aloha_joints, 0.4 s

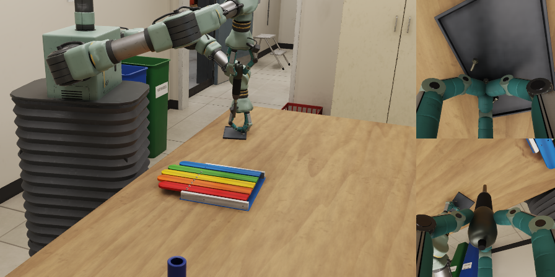R joints 110 5 -88 64 -102 112 16, 536 61 1087, -5 22 -97, -99 -17 2, 28, tips 0 -25 144, 18 10 143, -18 10 143. L joints 97 47 -127 83 -99 62 -155, 556 366 766, 10 -3 -99, -98 -16 -9, 0, tips 0 8 133, 7 -4 133, -7 -4 133. Torso joints 308. Base. Camera 621 -1565 1421, -10 94 -34, 99 12 2
[1.685, 0.828, -2.218, 1.440, -1.726, 1.076, -2.711, 0.00, 0.000, 0.008, 0.133, 0.007, -0.004, 0.133, -0.007, -0.004, 0.133, 1.911, 0.081, -1.537, 1.113, -1.774, 1.947, 0.283, 0.20, 0.000, -0.025, 0.144, 0.018, 0.010, 0.143, -0.018, 0.010, 0.143, 0.308, 0.000, 0.000, 0.000]

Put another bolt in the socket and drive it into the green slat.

[1.737, 0.844, -2.223, 1.474, -1.729, 1.119, -2.718, 0.00, 0.000, 0.004, 0.130, 0.000, -0.001, 0.129, -0.002, -0.001, 0.130, 1.913, 0.082, -1.536, 1.114, -1.773, 1.948, 0.283, 0.09, -0.001, -0.009, 0.137, 0.005, 0.002, 0.136, -0.001, -0.003, 0.132, 0.308, 0.000, 0.000, 0.000]
